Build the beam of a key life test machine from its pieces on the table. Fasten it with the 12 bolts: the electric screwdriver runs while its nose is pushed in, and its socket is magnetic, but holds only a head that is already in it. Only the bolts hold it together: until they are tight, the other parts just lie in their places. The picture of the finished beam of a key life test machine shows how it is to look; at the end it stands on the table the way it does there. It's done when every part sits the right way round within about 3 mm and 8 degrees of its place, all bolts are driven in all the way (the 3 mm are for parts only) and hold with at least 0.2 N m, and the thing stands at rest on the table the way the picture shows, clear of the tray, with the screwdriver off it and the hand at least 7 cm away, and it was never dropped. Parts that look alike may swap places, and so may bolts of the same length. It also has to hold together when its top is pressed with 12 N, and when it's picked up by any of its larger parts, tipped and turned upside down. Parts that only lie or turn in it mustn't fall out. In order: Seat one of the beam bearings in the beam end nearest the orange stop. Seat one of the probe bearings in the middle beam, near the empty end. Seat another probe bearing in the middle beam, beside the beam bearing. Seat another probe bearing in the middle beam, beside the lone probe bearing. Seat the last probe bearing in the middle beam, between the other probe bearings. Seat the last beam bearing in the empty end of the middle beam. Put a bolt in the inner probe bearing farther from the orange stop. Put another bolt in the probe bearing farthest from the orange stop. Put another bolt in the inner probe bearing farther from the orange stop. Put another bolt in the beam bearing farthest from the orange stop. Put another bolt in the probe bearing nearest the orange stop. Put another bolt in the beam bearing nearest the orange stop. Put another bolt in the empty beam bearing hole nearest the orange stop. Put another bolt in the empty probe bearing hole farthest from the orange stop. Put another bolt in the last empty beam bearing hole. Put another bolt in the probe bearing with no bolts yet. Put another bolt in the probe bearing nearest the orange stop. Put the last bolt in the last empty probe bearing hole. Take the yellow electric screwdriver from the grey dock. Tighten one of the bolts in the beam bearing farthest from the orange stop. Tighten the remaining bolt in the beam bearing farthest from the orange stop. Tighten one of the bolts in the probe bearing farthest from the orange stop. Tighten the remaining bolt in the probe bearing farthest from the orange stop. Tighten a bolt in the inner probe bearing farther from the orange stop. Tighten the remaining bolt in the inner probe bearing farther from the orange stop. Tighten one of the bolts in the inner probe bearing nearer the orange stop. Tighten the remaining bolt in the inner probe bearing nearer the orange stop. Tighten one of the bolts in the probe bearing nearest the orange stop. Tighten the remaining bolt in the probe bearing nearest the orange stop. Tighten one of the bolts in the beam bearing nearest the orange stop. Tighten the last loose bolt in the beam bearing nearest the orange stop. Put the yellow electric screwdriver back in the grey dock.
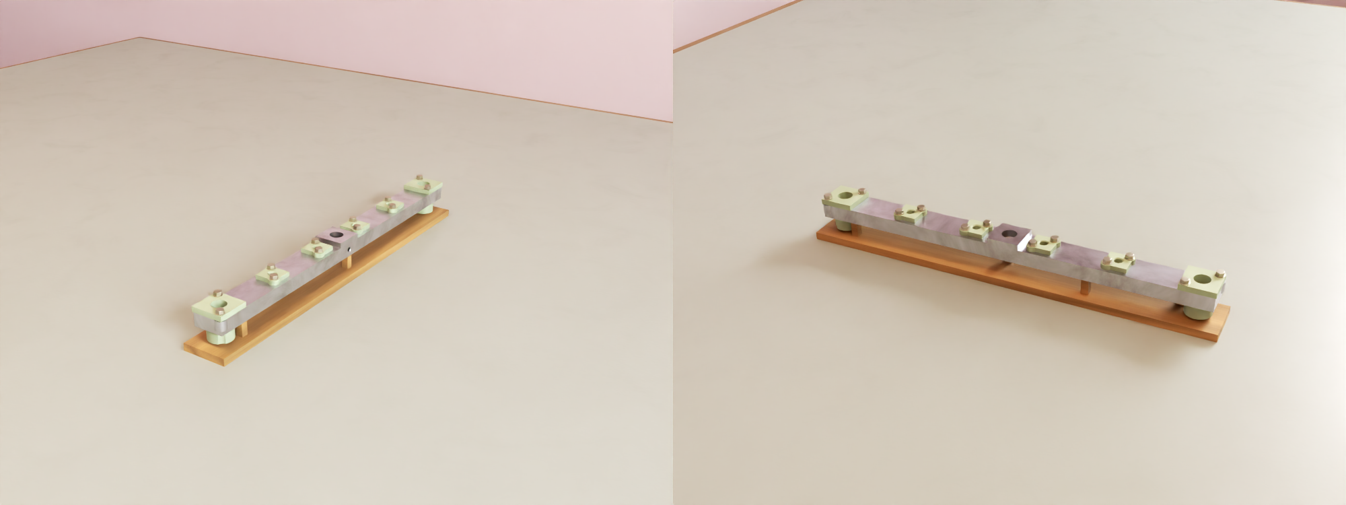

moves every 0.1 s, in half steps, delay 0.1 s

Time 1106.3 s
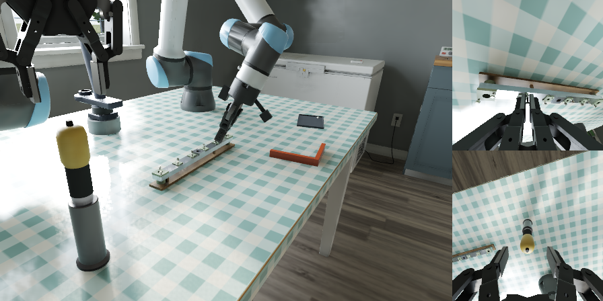C523 R456518337500600501426500433063 L497571447457590494481484403005

hold
hold
hold
hold
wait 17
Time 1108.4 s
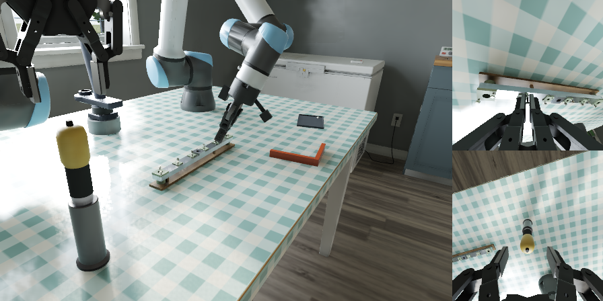C523 R456518337500600501426500433063 L497571447457590494481484403005

hold
hold
hold
hold
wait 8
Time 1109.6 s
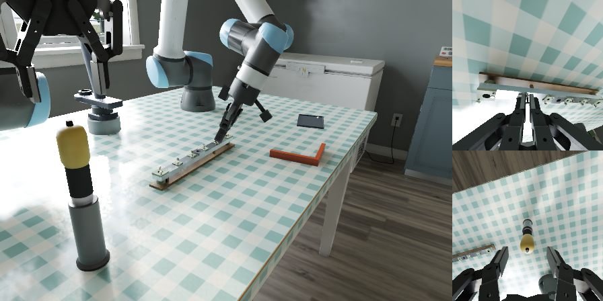C523 R456518337500600501426500433063 L497571447457590494481484403005

hold
hold
hold
hold
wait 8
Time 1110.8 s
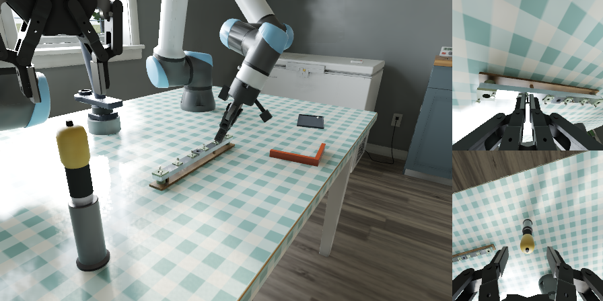C523 R456518337500600501426500433063 L497571447457590494481484403005

hold
hold
hold
hold
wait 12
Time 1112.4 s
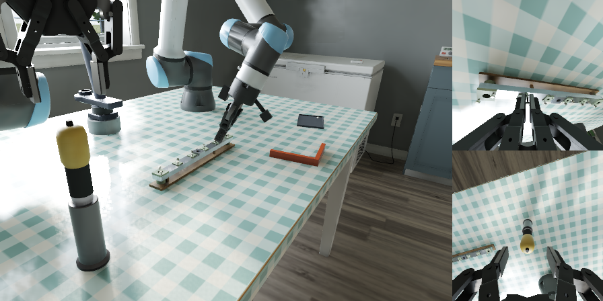C523 R456518337500600501426500433063 L497571447457590494481484403005

hold
hold
hold
hold
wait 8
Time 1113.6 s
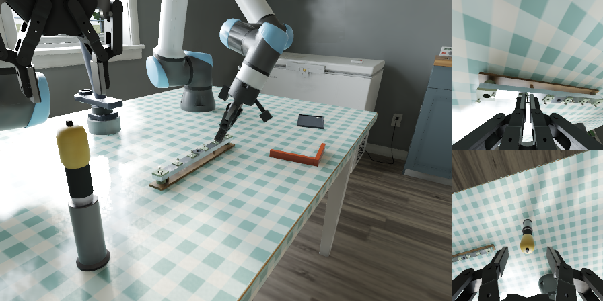C523 R456518337500600501426500433063 L497571447457590494481484403005

hold
hold
hold
hold
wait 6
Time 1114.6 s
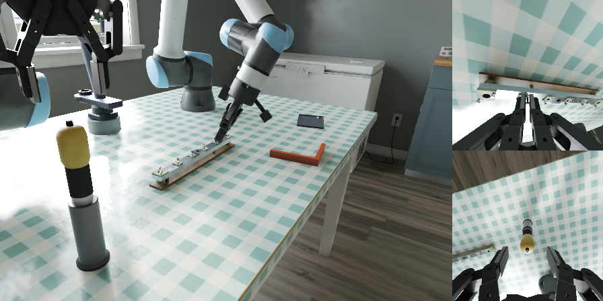C523 R456518337500600501426500433063 L497571447457590494481484403005

hold
hold
hold
hold
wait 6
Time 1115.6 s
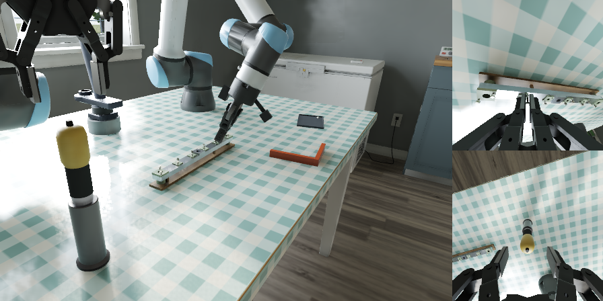C523 R456518337500600501426500433063 L497571447457590494481484403005

hold
hold
hold
hold
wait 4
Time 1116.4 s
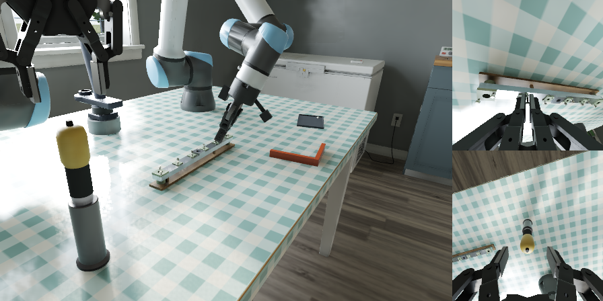C523 R456518337500600501426500433063 L497571447457590494481484403005

hold
hold
hold
hold
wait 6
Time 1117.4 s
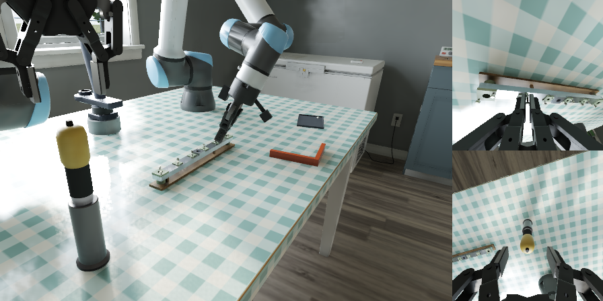C523 R456518337500600501426500433063 L497571447457590494481484403005

hold
hold
hold
hold
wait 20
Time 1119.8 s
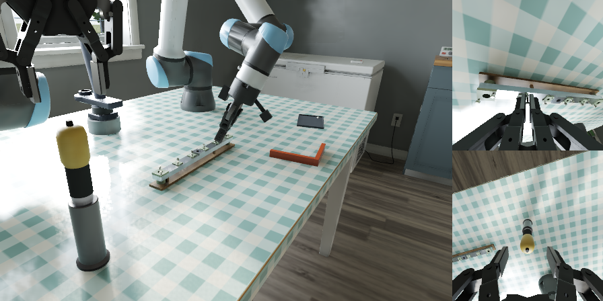C523 R456518337500600501426500433063 L497571447457590494481484403005

hold
hold
hold
hold
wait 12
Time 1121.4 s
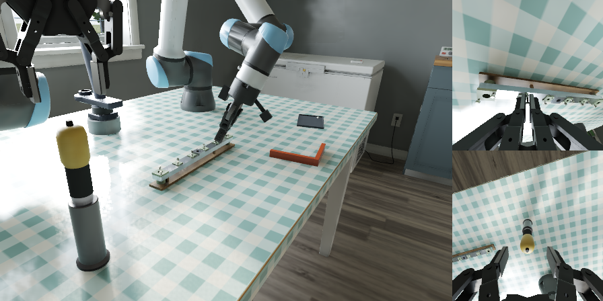C523 R456518337500600501426500433063 L497571447457590494481484403005

L503498501502500499500
L502496499
L502496499506500499500
L503496498511498495500
L503496498514498496500
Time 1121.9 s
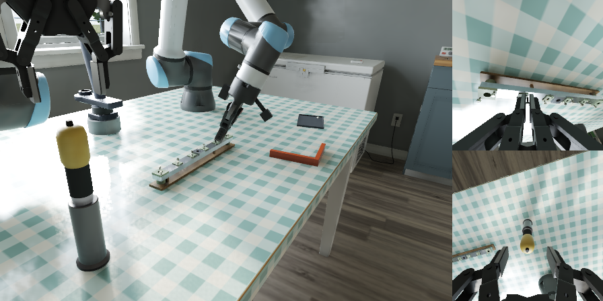C523 R456518337500600501426500433063 L498570446458591496481487403005

L504496500514500496500
hold
L500500500504500500500
hold
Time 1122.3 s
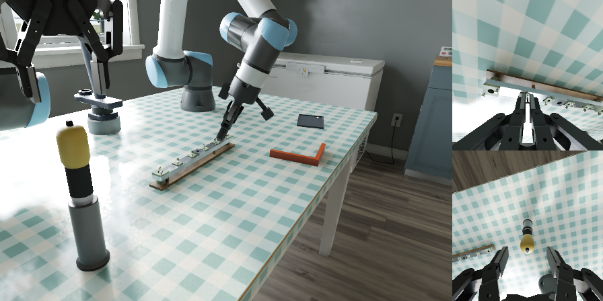C523 R456518337500600501426500433063 L499570446460592503481496402005

hold
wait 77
L500502500
L500504500
L500506500
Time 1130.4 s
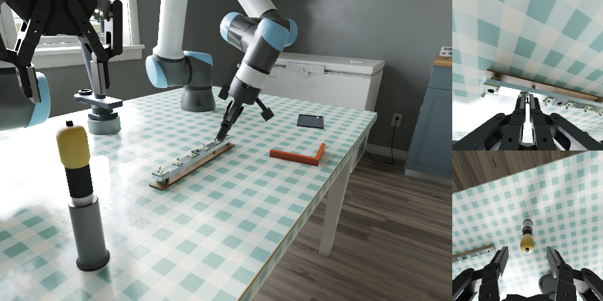C523 R456518337500600501426500433063 L498570446460592504481497402005

L500506500
L500506500
L500504500
L500504500
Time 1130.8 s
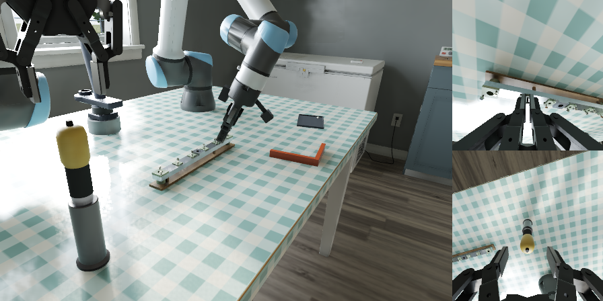C523 R456518337500600501426500433063 L498571446460592504481497402005

L500504500
L500504500
L500504500
L500504500
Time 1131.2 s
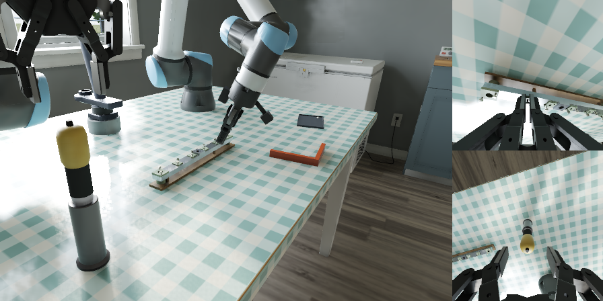C523 R456518337500600501426500433063 L498572446460592504481497402005

L501504502
hold
L500500500
hold
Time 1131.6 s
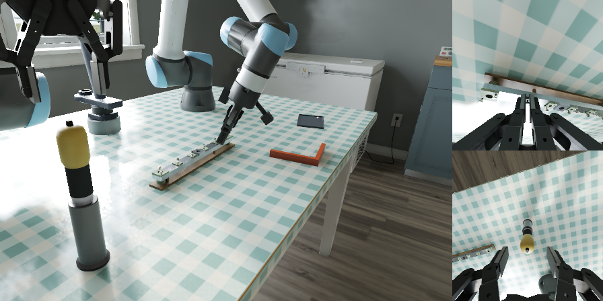C523 R456518337500600501426500433063 L499572446460592504481497402005

hold
hold
hold
hold
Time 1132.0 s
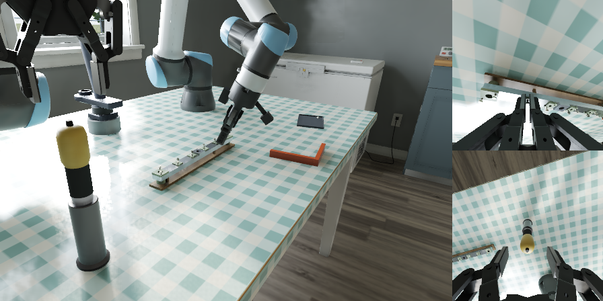C523 R456518337500600501426500433063 L499572446460592504481497402005

hold
hold
hold
hold
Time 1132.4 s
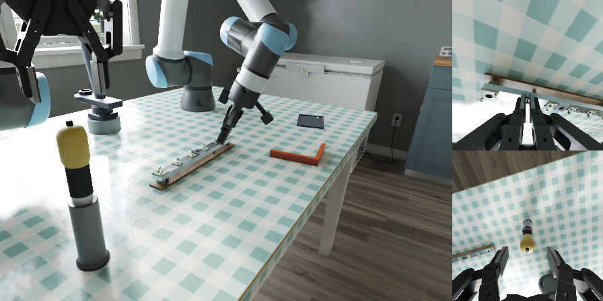C523 R456518337500600501426500433063 L499572446460592504481497402005

hold
hold
hold
hold
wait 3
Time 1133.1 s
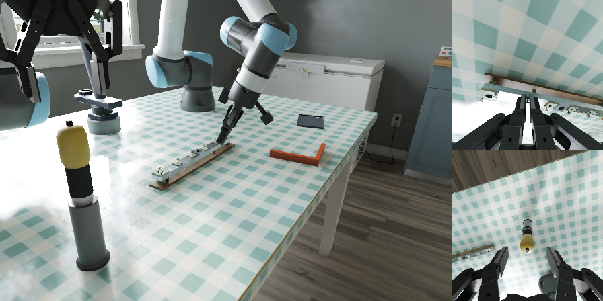C523 R456518337500600501426500433063 L499572446460592504481497402005

hold
hold
hold
hold
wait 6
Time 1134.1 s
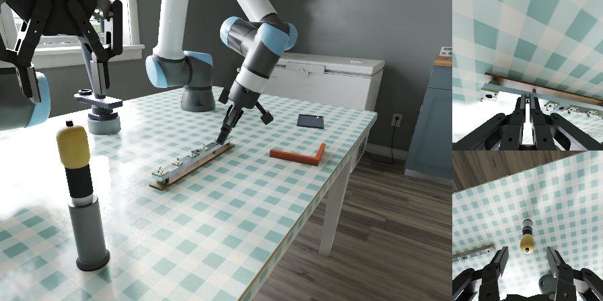C523 R456518337500600501426500433063 L499572446460592504481497402005

hold
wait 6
L500502500
L497502499
hold
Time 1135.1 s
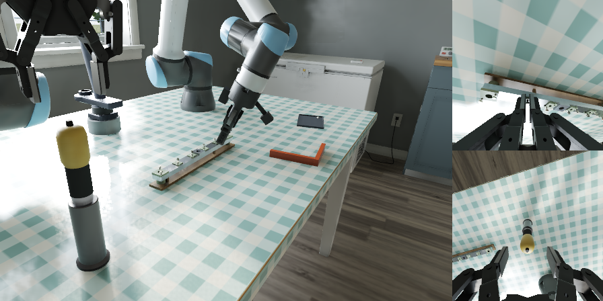C523 R456518337500600501426500433063 L499572446460592504481497402005

L499504498
L500502500
hold
hold
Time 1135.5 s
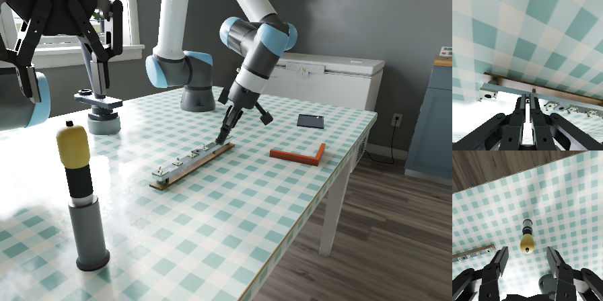C523 R456518337500600501426500433063 L498573446460592504481497402005

L498502501
hold
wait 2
L500502500
L500502500500500500505
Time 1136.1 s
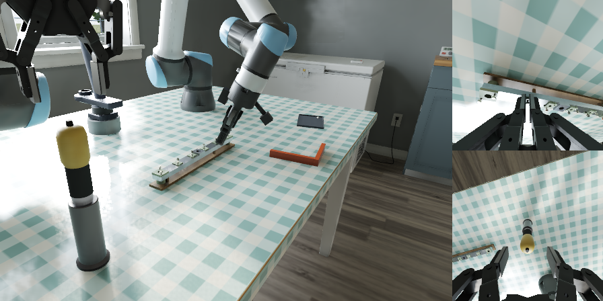C523 R456518337500600501426500433063 L498573446460592504482497402005

hold
hold
hold
L500500500
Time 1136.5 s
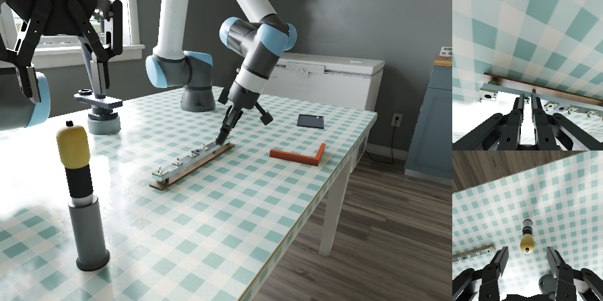C523 R456518337500600501426500433063 L498573446460592504482497402011

L500496500
L500490500
L503478501
L507468503502500499500
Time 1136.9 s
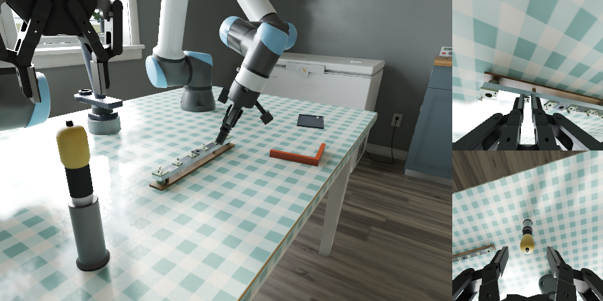C523 R456518337500600501426500433063 L498572446460592504482497402011

L518466514503496493500
L531474530503494486500
L548482550505490478500
L563492567509486473500
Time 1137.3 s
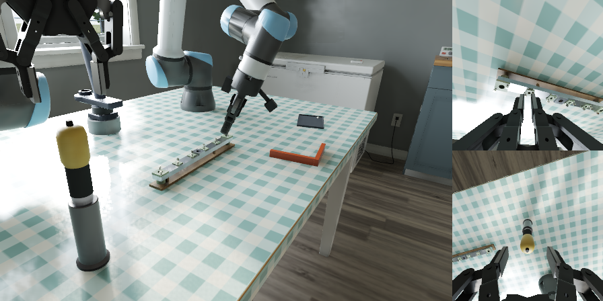C523 R456518337500600501426500433063 L502565450465594504484499401011

L572500570510484470500
L578504567509482469500
L580504570509482466500
L579502573509484466500
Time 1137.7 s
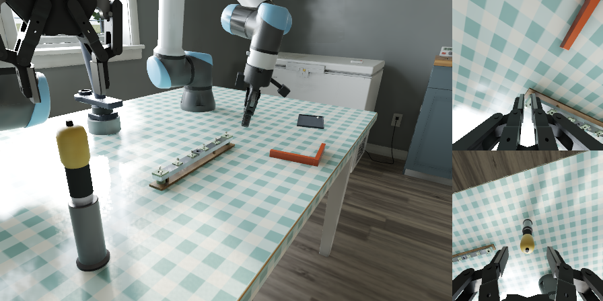C523 R456518337500600501426500433063 L520565466488599507499507400011

L573500575509484466500
L567498576509484466500
L569498577509484466500
L576500580512482466500
